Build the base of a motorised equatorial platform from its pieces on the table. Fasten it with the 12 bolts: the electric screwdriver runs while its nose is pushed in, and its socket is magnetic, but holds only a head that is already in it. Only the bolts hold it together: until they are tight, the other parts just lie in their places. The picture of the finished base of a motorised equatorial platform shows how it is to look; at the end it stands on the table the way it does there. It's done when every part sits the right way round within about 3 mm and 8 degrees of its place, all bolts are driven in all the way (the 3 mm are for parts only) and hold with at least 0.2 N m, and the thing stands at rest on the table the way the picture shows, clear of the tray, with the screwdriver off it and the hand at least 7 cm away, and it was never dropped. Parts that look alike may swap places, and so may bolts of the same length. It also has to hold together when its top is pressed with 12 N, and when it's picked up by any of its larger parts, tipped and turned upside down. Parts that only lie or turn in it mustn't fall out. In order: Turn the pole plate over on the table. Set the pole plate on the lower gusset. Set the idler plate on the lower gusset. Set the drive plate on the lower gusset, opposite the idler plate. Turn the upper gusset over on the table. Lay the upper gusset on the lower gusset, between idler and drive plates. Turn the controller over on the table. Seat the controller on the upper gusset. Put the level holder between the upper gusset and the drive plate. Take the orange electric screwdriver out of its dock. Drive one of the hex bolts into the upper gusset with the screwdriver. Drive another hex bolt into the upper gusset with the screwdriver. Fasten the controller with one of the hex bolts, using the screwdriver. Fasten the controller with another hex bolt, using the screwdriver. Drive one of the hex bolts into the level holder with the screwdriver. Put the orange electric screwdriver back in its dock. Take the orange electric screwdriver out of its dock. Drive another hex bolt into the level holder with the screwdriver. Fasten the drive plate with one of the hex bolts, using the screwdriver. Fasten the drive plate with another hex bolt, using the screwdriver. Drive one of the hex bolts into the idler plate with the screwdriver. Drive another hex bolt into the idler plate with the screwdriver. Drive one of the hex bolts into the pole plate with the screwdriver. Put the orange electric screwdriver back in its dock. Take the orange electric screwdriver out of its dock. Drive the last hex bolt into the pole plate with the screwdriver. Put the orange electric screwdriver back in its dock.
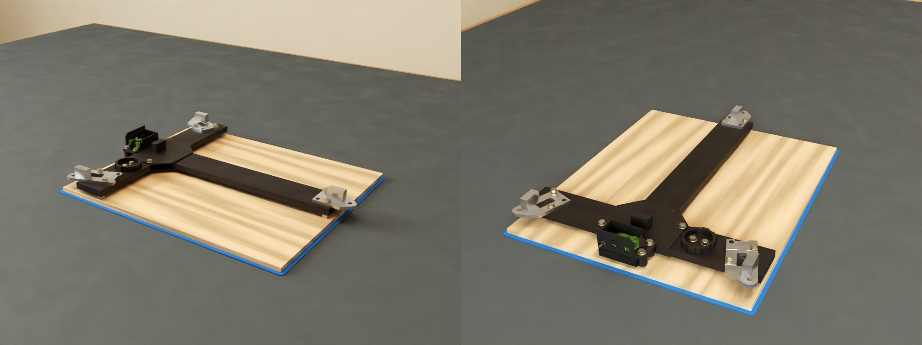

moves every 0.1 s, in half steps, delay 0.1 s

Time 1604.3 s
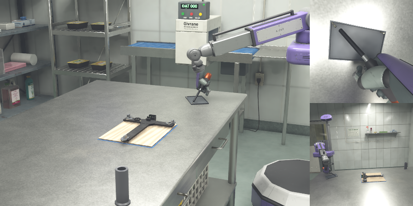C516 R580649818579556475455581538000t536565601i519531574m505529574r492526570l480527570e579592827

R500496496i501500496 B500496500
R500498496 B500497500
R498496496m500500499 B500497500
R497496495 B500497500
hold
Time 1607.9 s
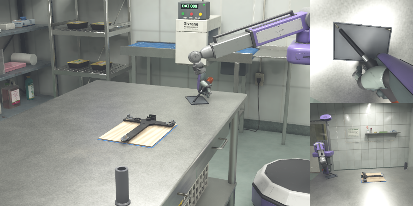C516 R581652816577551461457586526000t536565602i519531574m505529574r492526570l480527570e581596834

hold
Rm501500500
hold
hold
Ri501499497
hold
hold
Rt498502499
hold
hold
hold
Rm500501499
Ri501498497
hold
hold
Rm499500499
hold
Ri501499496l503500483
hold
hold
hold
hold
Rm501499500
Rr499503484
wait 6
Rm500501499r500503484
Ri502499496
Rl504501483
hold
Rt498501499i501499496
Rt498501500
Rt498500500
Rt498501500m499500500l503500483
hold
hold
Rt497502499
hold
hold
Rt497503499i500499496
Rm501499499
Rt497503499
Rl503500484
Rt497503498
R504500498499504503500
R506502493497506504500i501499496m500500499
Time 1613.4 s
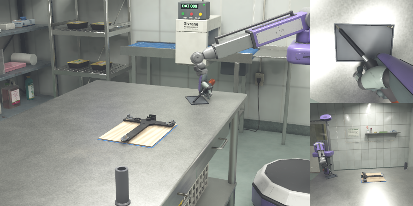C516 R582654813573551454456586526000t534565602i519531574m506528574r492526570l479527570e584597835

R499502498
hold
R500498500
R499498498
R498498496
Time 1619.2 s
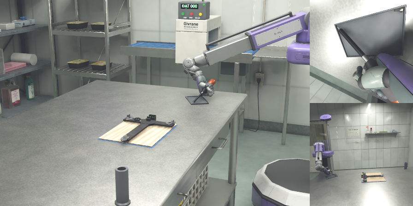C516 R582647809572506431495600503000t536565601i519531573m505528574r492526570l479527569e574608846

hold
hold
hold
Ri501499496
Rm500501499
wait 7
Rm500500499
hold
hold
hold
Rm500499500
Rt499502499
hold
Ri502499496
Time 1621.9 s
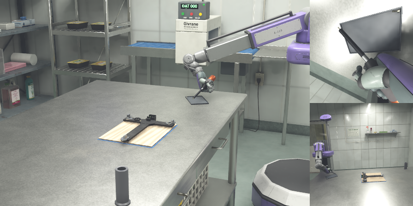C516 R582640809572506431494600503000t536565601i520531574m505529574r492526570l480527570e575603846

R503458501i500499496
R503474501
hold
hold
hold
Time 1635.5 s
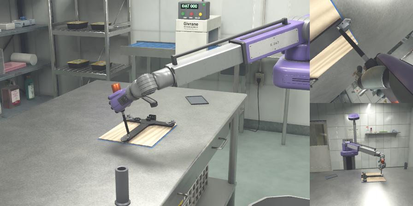C516 R463624679477524594422553467000t536565602i519531573m505529574r492526570l480527569e517589652

R503502501
Rm501499499
R499500503
R499498503
R499496503r500503484
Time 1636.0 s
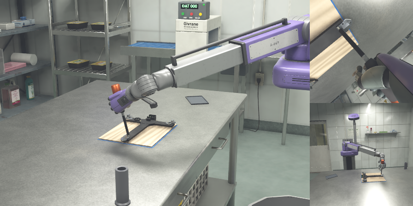C516 R463625679477525594422553467000t536565602i519531573m506528574r492526570l480527569e517589652

R506494499501500506500
R516492497504500514500
R525488492508500521500
R529486491509500524500
R527488492507500523500m500501500
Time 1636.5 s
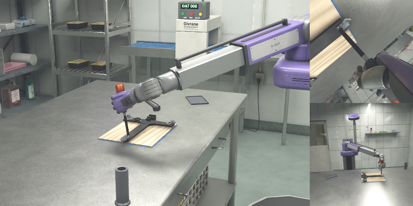C516 R466624678474518595417546469000t536565602i519531573m506528574r492526570l480527569e521592651

R523490492507500519500
R515494495505500511500
hold
hold
hold
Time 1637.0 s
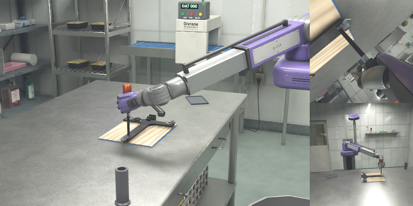C516 R470622677473510596412537471000t536565602i519531573m506529574r492526570l480527569e528596649

Rm499500499
hold
hold
R503496501498500501500i500500496
hold
hold
hold
Ri501499497m501499499
Rr499503484
hold
hold
Rm500500499
hold
Rt498502499
hold
Ri501498497
Rm500501499
hold
Ri501499496
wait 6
Rr500503484
Rm499500500
hold
hold
hold
hold
Rm501499499
hold
R503498501
R503500501
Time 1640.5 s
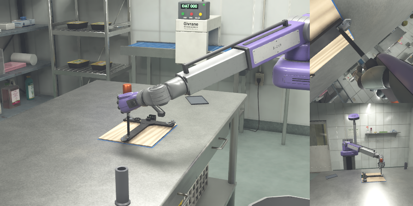C516 R470622677472510596412537471000t536565602i519531574m506528574r492526570l480527569e528596649

R504502503
R503500505
R500498504
R498498501t499503499m500501500
R499498498
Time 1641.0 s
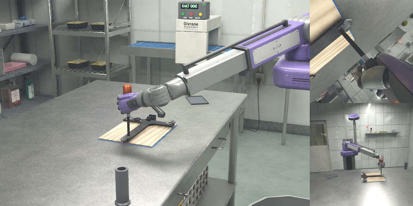C516 R470623677473511596412537470000t536565602i519531574m506528574r492526570l480527570e528597649

R501498497
R505498497
R508498498t498503498
R508498503r499503484
R506498504l504501484
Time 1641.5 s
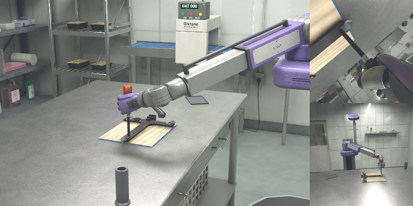C516 R470624676472511596412537471000t536565602i519531574m506529574r492526570l480527569e529597648

R503500507t498502499
R501500506t498501500m500500499
R500500504t498500500
R499500503l503500484
R500500500l502502482
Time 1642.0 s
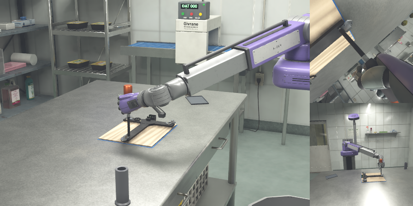C516 R470624677473512595412536470000t536564602i519531573m506529574r491526570l480527569e529597649

R502502499t497502499
R503504501l502502482
R501504502t497502499
Rt497502499
R501504502m499499499
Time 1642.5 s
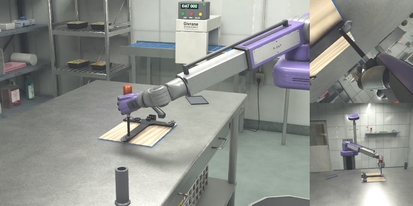C516 R470624677473512595412536470000t535564602i519531574m506529574r491526570l479527569e528598649

Rt497503499r500503484
R502502504i501500496l503501482
Rm500500499
R501502502t497503499
Rl503501481
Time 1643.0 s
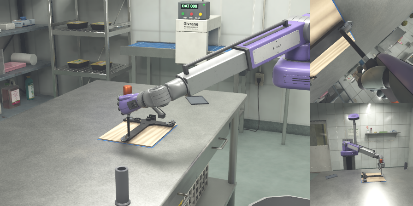C516 R470625677473512595412536470000t535565602i519532573m505528574r491526570l479527569e528598649

R503504501i501499496m501500499
Rr501503484
hold
Rt497503498
R501502502
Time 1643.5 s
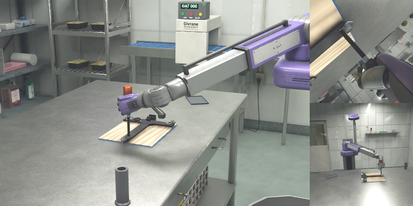C516 R470625677473512595412537470000t534565602i519532574m506528574r492526570l479527569e528598649

hold
hold
Ri501498496
Rm500501500l503501480
hold
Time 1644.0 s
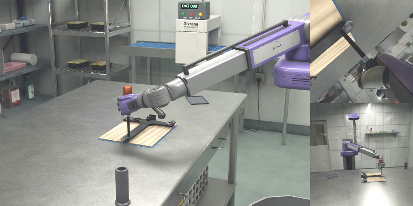C516 R470625677473512595412537470000t534565602i519532574m506529574r492526570l479527569e528598649

R503504501r500503485
Rm500500499
Ri502499496
hold
R503502501
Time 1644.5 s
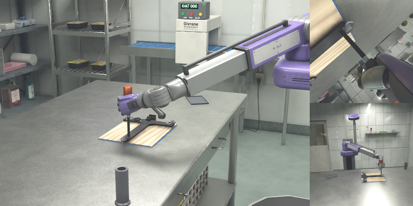C516 R470625677473512595412537470000t534565602i519531574m506529574r492526570l479527569e528598649

R502502499
hold
Rt498503499
hold
R503504501l503501479
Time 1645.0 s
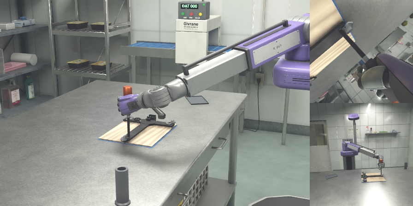C516 R470625677473512595412537470000t535565602i519532574m506529574r492526570l479527569e528598649

hold
hold
hold
Rt498503498
Rr499503484
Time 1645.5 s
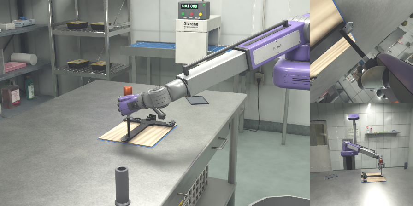C516 R470625677473512595412537470000t535565602i519532574m506529574r492526570l479527569e528599649

Rm500499499
Rt498503498
hold
Rl504501479
Rt498503498r500503485l503501479
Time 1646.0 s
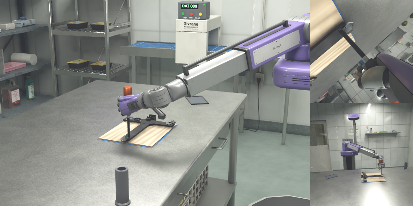C516 R470625677473512595412537470000t535565601i519531574m506528574r491526569l479527569e528599649

hold
Rm500500499
R503502501t498502499i501498495l504501479
Rl503501479
Rt498502500r501503484
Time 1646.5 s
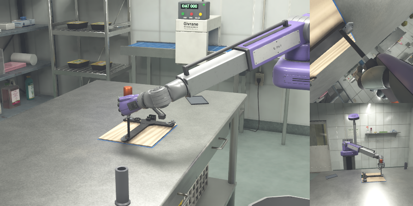C516 R470625677472512595412537470000t535565601i519531574m506528574r491526570l479527569e529599649

Rm500501500
hold
Ri501499495l504501479
Rt497503498
hold
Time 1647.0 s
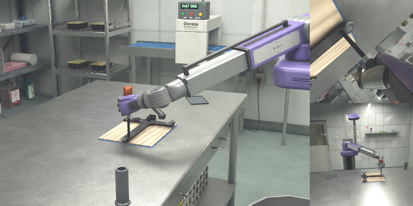C516 R470625677473512595412537470000t535565602i519531573m506529574r492526570l479527569e528599649

Rm500500499
Rl503501479
Rt497503499l504500480
hold
hold
hold
Rt497503498r500503484
hold
hold
Rt498503498
hold
Rl504501481
hold
Rt498503499
hold
hold
hold
hold
Rt499503498
Rr499503485l503501482
Ri501500496
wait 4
Rr500503485
Ri501499496
Rt498502499m500499499
hold
hold
Rr501504485
Ri501498496
Rm500500499l504501483
hold
hold
Rm500501500
Rr500503484
Rl503501483
hold
Rt499502500
hold
hold
hold
Rt498503498m499500499
hold
Rt498504498m500500499
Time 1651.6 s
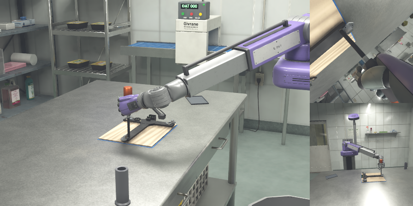C516 R470625677473512595412537470000t536565602i519531574m505529574r491526570l479527569e528599649

Rr499503484
Rt498503498
hold
hold
Rt498503498i500499495r500503484
hold
hold
Rl503501484
hold
hold
Ri501499496
hold
Rr501503484
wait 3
Rm501499499
Rt498502499
Rr500503484l504501483
hold
Rm500500499
hold
hold
Ri502499496
Rm500501499
hold
Ri501499496m499501499l503501484
hold
hold
Rm500500499
Rt498502500
R503496501
R504486505
R508484512500502500500
R511480523497504499500t498501499
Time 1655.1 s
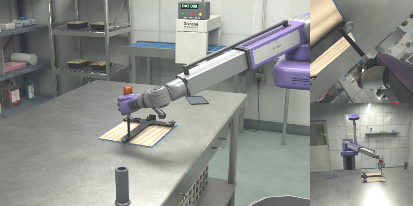C516 R471625677473511595412537470000t536565602i519532574m505529574r492526570l480527570e529598649

R517484550494506496500m500499499r499503484
R524488573490510494500i500499496
R530496592488512493500
R536502603485514492500t497502499
R541506605483516493500l502500483
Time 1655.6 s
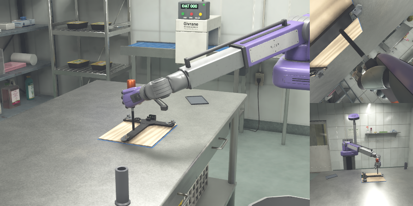C516 R476622692480518596411539474000t536565602i519531573m505528574r492526570l479527570e531593661

R543506604483518493500
R542506602483518493500t497502499
R540506603482516491500
R541506605482516491500i501499496m500500499l503501483
R543508604485516492500
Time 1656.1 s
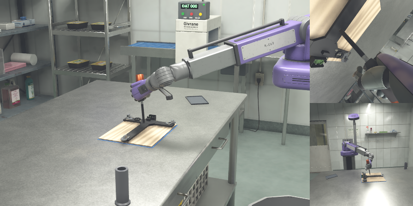C516 R487625720496533594411542482000t535565602i519532573m505528574r491526570l479527569e535588686

R543510604485516492500
R543512604483516493500t497503499
R543514604483518493500r500503483
R542514602483518493500m501501500
R544512603487516491500i502499496l503500482
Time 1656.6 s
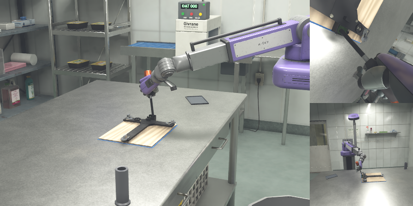C516 R498630747513546588412546489000t534565602i519532573m505528574r492526570l480527570e539585711

R550516609489514490500
R553512603487514491500m500500499
R553510601485516492500
R550510600485516492500
R547512599485516492500t498504498l503500482
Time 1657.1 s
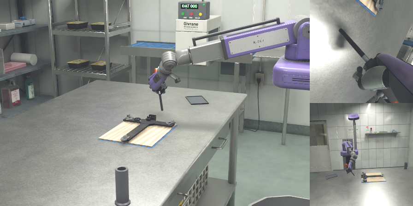C516 R512635775530556577415552495000t534565602i519532574m506529574r492526570l479527570e543584737

R547512599483516493500
R547512599483518493500m499500499l504500481
R551508598485518492500
R553508597485516492500
R554508599483516493500
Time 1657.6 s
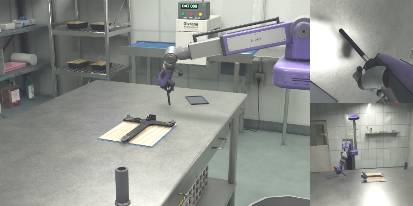C516 R525639801546563563419559499000t535565602i519531574m505529574r492526570l480527570e547583765

R554508599483518493500t497505497l503500481
R554510599483518493500
R556512600485516492500
R558512599485516492500
R557512597483518493500m501500499r501503484
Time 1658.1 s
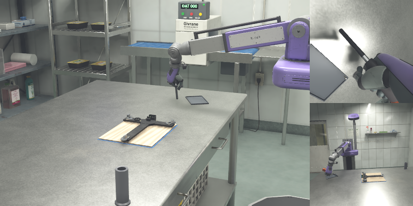C516 R540643827559567544424565502000t534565602i519532574m505529574r492525570l479527569e551584795

R554514596483518493500
R554514594485516492500t498505497
R552516586488516493500
R548518573488514494500
R533520551492508497500r500503484
